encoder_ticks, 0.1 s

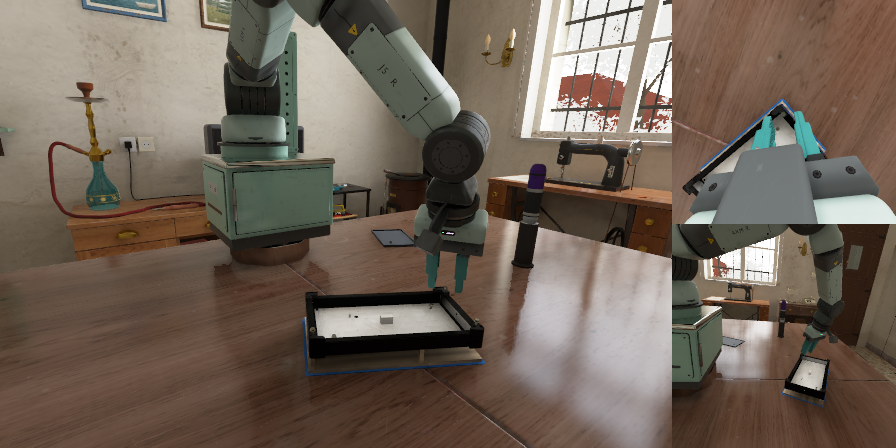R joints 18 64 39 97 -29 40 -94, 458 109 77, -18 27 -95, 83 56 0, 30. Camera 793 -322 307, -81 53 -27, 54 84 2
2253,2773,2494,3153,1717,2501,976,30

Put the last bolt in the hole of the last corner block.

2256,2765,2498,3156,1720,2506,976,30
